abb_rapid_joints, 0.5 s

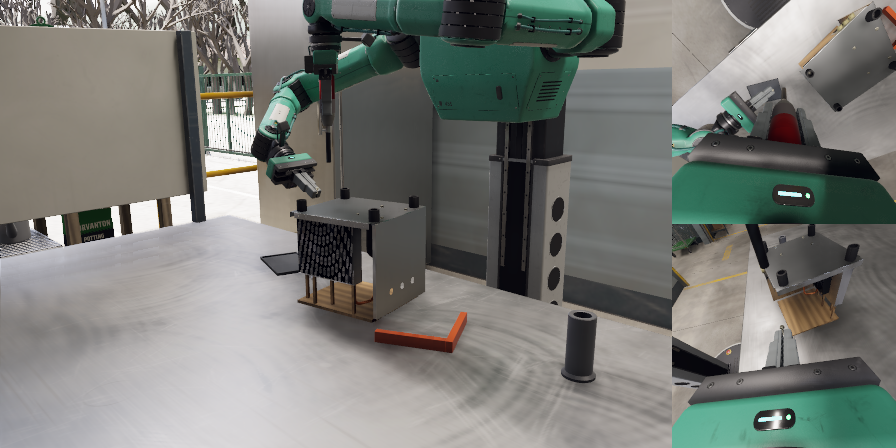R joints 42 65 -69 109 -51 43 -81, 479 -190 183, 3 88 -47, 100 -5 -2, 2. L joints 91 1 -83 93 -89 97 49, 478 -136 370, 0 0 -100, 69 72 0, 34. Torso joints 726. Camera 1343 864 438, -64 -73 -24, -75 67 -3
T_ROB_R: MoveAbsJ [42.1,64.7,-69.3,108.5,-50.6,42.6,-81.4], vmax, fine, tool0;
T_ROB_R: g_MoveTo 1.5;
T_ROB_L: MoveAbsJ [90.8,0.5,-82.8,93.1,-89.1,97.2,48.7], vmax, fine, tool0;
T_ROB_L: g_MoveTo 34.2;
Set_torso [725.8];

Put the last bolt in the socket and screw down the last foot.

T_ROB_R: MoveAbsJ [34.0,61.0,-60.2,106.9,-34.3,46.2,-96.4], vmax, fine, tool0;
T_ROB_R: g_MoveTo 0.5;
T_ROB_L: MoveAbsJ [91.0,-0.5,-82.7,92.2,-89.0,97.2,48.8], vmax, fine, tool0;
T_ROB_L: g_MoveTo 24.2;
